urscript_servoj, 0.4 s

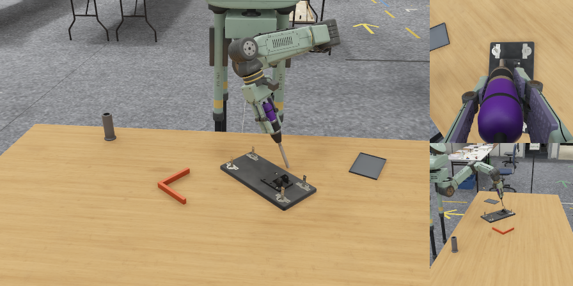R joints -59 116 80 110 -96 -103 84, 701 82 218, 16 39 -91, 72 -67 -17, 36. Torso joints 603. Base. Camera 1823 19 788, -86 -9 -50, -10 100 -1
servoj([-1.0232, 2.0294, 1.3971, 1.9143, -1.6774, -1.7920, 1.4663])
rq_move(179)
set_torso([0.603])
set_base([0.000, 0.000, 0.0000])

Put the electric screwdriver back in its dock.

servoj([-0.8999, 2.0508, 1.3208, 1.9429, -1.8587, -1.8193, 1.2760])
rq_move(213)
